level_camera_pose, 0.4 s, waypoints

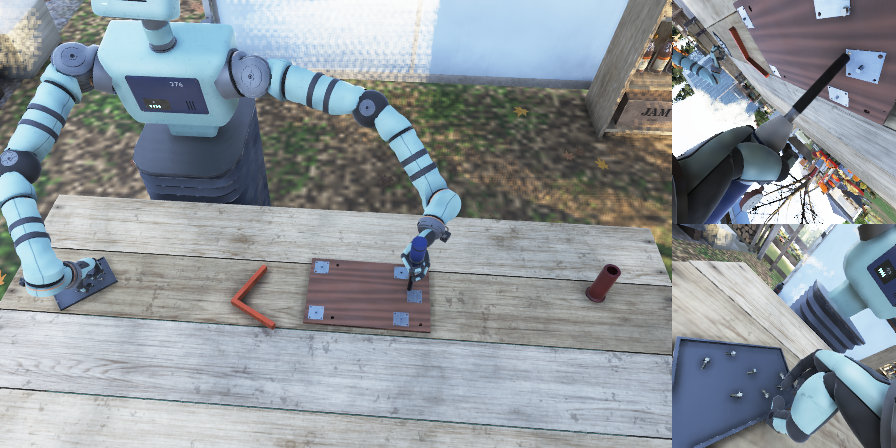R -621 1124 731, 0 100 0, 27 0 96, 5, tips 15 27 91, 15 52 91, 6 37 62. L 196 995 655, 20 16 -97, 97 -14 18, 0, tips 31 -55 85, 16 -29 61, 5 -28 60. Base. Camera 1905, 0 77 64, 100 0 0
R345781433500600500527500596005t500500500i500500500m500500500 L549749414520516403597486518000t500500500i500500500m500500500 B500500500

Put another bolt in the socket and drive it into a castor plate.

Ri500500501 L549749414520515403597486518000t497492495i501493482m499491485
